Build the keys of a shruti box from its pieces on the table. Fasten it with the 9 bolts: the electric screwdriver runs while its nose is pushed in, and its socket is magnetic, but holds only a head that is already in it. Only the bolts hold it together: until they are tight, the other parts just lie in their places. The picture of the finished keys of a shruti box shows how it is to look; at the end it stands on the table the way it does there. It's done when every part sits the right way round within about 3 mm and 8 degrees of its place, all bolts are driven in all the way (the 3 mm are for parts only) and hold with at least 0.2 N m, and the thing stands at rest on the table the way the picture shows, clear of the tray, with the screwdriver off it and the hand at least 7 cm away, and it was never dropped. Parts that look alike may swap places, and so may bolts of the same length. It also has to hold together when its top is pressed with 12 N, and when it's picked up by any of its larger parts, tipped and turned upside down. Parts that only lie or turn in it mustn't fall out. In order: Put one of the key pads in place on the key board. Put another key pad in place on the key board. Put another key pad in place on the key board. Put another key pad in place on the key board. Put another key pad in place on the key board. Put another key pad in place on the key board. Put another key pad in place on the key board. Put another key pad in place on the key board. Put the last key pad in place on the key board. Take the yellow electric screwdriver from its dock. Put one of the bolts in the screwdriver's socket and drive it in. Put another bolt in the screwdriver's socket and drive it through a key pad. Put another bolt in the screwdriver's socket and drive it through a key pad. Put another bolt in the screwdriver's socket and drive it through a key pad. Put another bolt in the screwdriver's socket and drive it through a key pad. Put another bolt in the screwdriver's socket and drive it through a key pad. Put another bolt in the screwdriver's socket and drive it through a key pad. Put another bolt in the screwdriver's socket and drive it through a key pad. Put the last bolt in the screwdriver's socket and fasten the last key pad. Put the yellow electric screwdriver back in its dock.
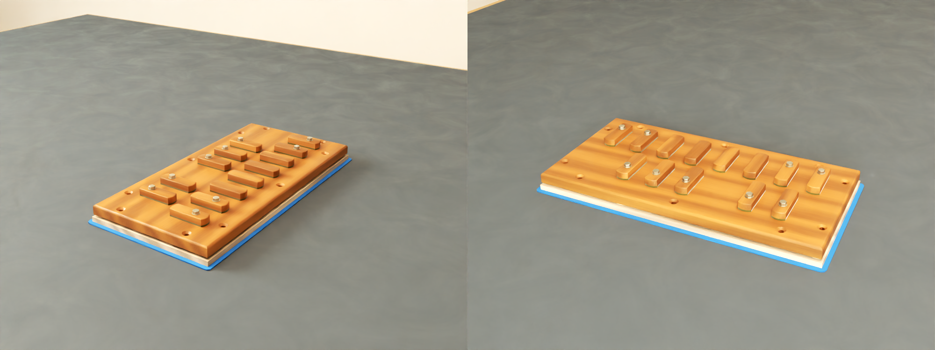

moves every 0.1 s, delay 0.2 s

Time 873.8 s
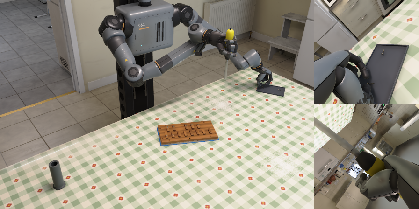C533 R576640565518501402598501518000t538558605i524537571m506536570r488532564e470680591 L645733654501600500414501448003t517467607i525440609m506456574r487460566e587686723

Ri499508486m503510488r501511491
Ri499508486m503510487r501511491 L500499500
Ri499508486m503510487r501511491
Ri499508486m503510487r501511490
Ri499508486m503510488r501511490
Ri499508486m503510488r501511491
Ri499508486m503510488r501511491
Ri499508486m503510488r501511491
Ri499508486m503510487r501511491
Ri499508486m503510487r501511491
Ri499508486m503510487r501511491
Ri499508486m503510488r501511491
Ri499508486m503510488r501511490
Ri499508486m503510488r501511490
Ri499508486m503510487r501511490
Ri499508486m503510488r501511491
Ri499508486m503510488r501511491
Ri499508486m503510488r501511491
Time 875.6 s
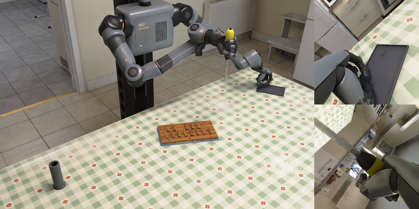C533 R576640565518501402598501518000t538558605i524537571m506536570r488532563e470680591 L645733654501600500414501448003t517467607i525440609m506456574r487460566e587686723

Ri499508486m503510487r501511491
Ri499508486m503510487r501511491
Ri499508486m503510488r501511491
Ri499508486m503510488r501511491
Ri499508486m503510488r501511491
Ri499508486m503510487r501511490
Ri499508486m503510487r501511490
Ri499508486m503510487r501511490
Ri499508486m503510488r501511491
Ri499508486m503510488r501511491
Ri499508486m503510488r501511491
Ri499508486m503510488r501511491
Ri499508486m503510488r501511491
Ri499508486m503510488r501511491
Ri499508486m503510488r501511491
Ri499508486m503510487r501511491
Ri499508486m503510487r501511490
Ri499508486m503510487r501511490
Ri499508486m503510488r501511491
Ri499508486m503510488r501511491
Ri499508486m503510488r501511491
Ri499508486m503510488r501511491
Ri499508486m503510488r501511491
Ri499508486m503510488r501511491 L501493500
Ri499508486m503510487r501511490 L504480498500502500500
Ri499508486m503510487r501511490 L508473497500509500500
Ri499508486m503510487r501511490 L512475497500520500500
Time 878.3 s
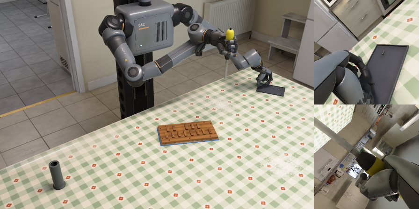C533 R576640565518501402598501518000t538558605i524537571m506536570r488533564e470680591 L645731654501600500414501449003t517467607i525440609m506456574r487460566e588685723

Ri499508486m503510488r501511491 L514482497500528500500i500501500
Ri499508486m503510488r501511491 L513490497500531500500
Ri499508486m503510488r501511491 L512496497500532500500e501480523
Ri499508486m503510488r501511491 L512499496499532500500
Ri499508486m503510488r501511491 L512499496499532500500t500499500
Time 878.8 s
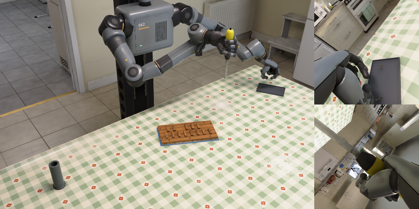C533 R576640565518501402598501518000t538558605i524537571m506536570r488532564e470680591 L652721652501600501401501490002t517467607i525441609m506456574r487460566e590676732

Ri499508486m503510488r501511491 L512500496499532500500
Ri499508486m503510487r501511491 L512500497499532500500
Ri499508486m503510487r501511491 L512500497499532500500
Ri499508486m503510487r501511491 L512500497499532500500t500499500
Ri499508486m503510488r501511490 L512499497499532500500
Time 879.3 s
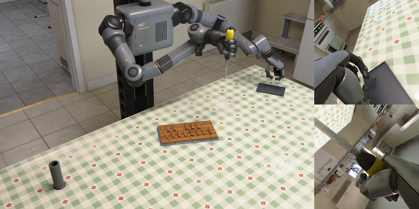C533 R576640565518501402598501518000t538558605i524537571m506536570r488533564e470680591 L660721650500600500412501548002t518467607i525441609m506456574r487460566e591667738

Ri499508486m503510488r501511490 L512500497499532500500
Ri499508486m503510488r501511490 L512500497499531500500
Ri499508486m503510488r501511491 L513504497499531500500i500501499
Ri499508486m503510488r501511491 L514511496500530500500t500497499i500504498m500500499r500500499
Ri499508486m503510487r501511491 L512521495500524500500t501495498i500506497m500500497r500500497
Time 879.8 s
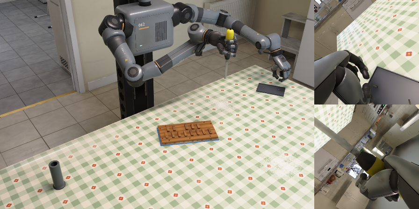C533 R576640565518501402598501518000t538558605i524537571m506536570r488532563e470680591 L668721648500600498454501589001t518466607i525441609m506456574r487460566e596662732

Ri499508486m503510487r501511491 L508528496500513500500t501494498i500506498
Ri499508486m503510487r501511491 L504525499t499502501i500498502m500500501r500500501
Ri499508486m503510488r501511491 L501512500t499504502m500500503r500500503
Ri499508486m503510488r501511491 L500502501500500499500
Ri499508486m503510488r501511491
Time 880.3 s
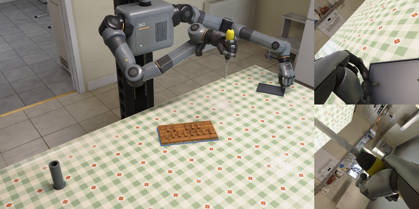C533 R576640565518501402598501518000t538558605i524537571m506536570r488533564e470680591 L673733646499600498480501598000t518463606i525445608m506456573r487460565e598669720

Ri499508486m503510487r501511491 Li500499500
Ri499508486m503510487r501511490
Ri499508486m503510487r501511490
Ri499508486m503510488r501511490
Ri499508486m503510488r501511491
Ri499508486m503510488r501511491
Ri499508486m503510488r501511491
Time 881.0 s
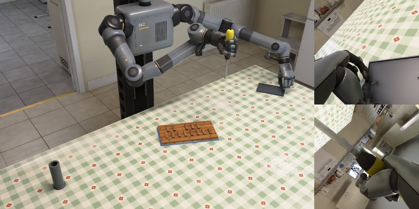C533 R576640565518501402598501518000t538558605i524537571m506536570r488532563e470680591 L673733646500600498480501598001t517466608i525442609m506456575r487460567e598669720

Ri499508486m503510488r501511491
Ri499508486m503510488r501511491
Ri499508486m503510487r501511491
Ri499508486m503510487r501511491
Ri499508486m503510487r501511491
Ri499508486m503510488r501511491
Ri499508486m503510488r501511490
Ri499508486m503510488r501511490
Ri499508486m503510487r501511490
Ri499508486m503510487r501511491
Ri499508486m503510488r501511491
Ri499508486m503510488r501511491
Ri499508486m503510488r501511491
Ri499508486m503510488r501511491
Ri499508486m503510488r501511491
Ri499508486m503510487r501511491
Ri499508486m503510487r501511491
Ri499508486m503510487r501511490
Ri499508486m503510488r501511490
Ri499508486m503510488r501511490
Ri499508486m503510488r501511491
Ri499508486m503510488r501511491
Ri499508486m503510487r501511491
Ri499508486m503510487r501511491
Ri499508486m503510487r501511491
Ri499508486m503510488r501511491
Ri499508486m503510488r501511491
Ri499508486m503510488r501511491
Ri499508486m503510487r501511491
Ri499508486m503510487r501511490
Ri499508486m503510487r501511490
Ri499508486m503510488r501511490 L499500500
Ri499508486m503510488r501511491 L499502499
Ri499508486m503510488r501511491 L498504498
Ri499508486m503510488r501511491 L498505499
Ri499508486m503510488r501511491 L498505500
Ri499508486m503510488r501511491 L499505500
Ri499508486m503510487r501511491 L499505500
